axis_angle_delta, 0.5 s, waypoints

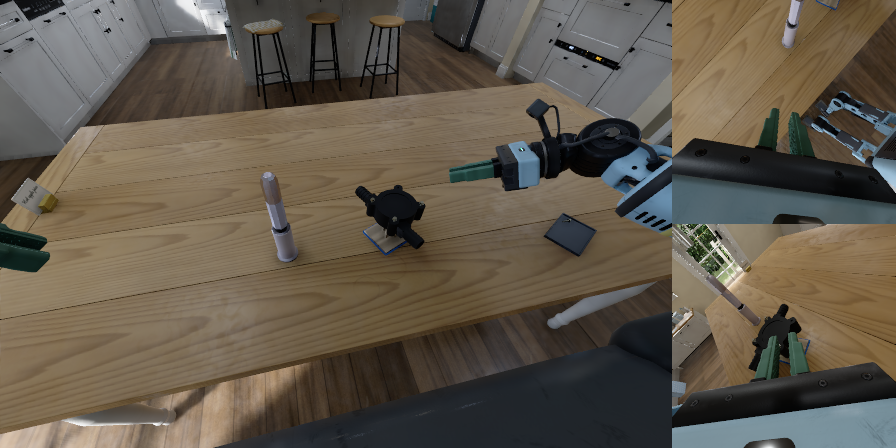R 545 -330 936, 40 81 -43, 79 -54 -27, 14. L 403 254 1050, 21 -37 -91, -87 -50 0, 15. Base. Head -12 50. Camera 205 -16 1258, 63 -13 -77, -21 -98 0

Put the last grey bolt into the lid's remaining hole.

right position: 2.6 -11.8 0.0; rotation: -0.20 0.64 -0.74 31.4
left position: 0.0 0.0 -0.1
base: 0.0 0.0 0.0
